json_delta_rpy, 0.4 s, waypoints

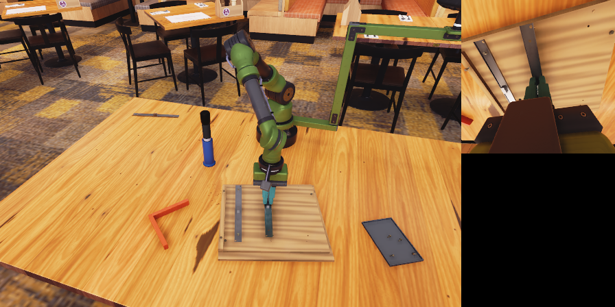R 415 55 56, 1 -1 -100, -25 97 -1, 7. Camera 1059 164 720, -75 -26 -60, -31 95 -2

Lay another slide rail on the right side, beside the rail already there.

{"arm": {"position": {"x": -0.6, "y": 8.2, "z": -14.0}, "rotation": {"roll": 0.0, "pitch": 0.0, "yaw": 2.5}, "grip": 0.00}}
